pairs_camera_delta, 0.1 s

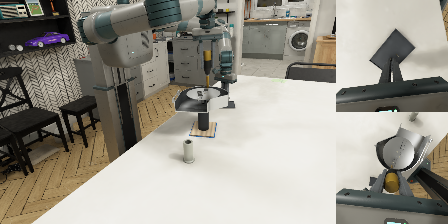R 185 -216 1057, 8 90 42, -99 3 12, 36. L 347 -73 1374, 8 91 42, -64 -28 72, 6. Base. Camera 563, -8 -91 -42

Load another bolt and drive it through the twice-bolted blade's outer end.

R: position x=+0 y=+5 z=+2 rotation rx=+0.5 ry=-0.1 rz=+0.1 grip=-10 | L: position x=+1 y=-7 z=+4 rotation rx=-1.1 ry=-12.7 rz=-5.8 grip=+9 | base forward=+0 left=+0 turn_left=+0.0
